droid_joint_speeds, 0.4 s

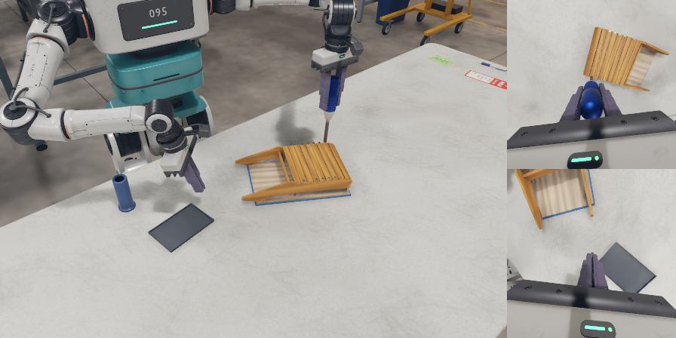R joints 64 32 -78 101 -105 77 18, 433 -49 70, -1 28 -96, 74 -64 -20, 2. L joints 85 69 -77 102 -91 98 -145, 442 376 207, 1 0 -100, 3 -100 0, 37. Torso joints 366. Base. Camera 1227 -339 809, -67 39 -63, 51 86 0

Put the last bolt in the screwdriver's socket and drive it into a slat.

[-0.12, 0.18, 0.18, 0.15, 0.27, -0.42, -1.23, 1.00, 0.00, 0.00, 0.00, 0.00, 0.00, 0.00, 0.00, 0.79, 0.000, 0.000, 0.000, 0.000]
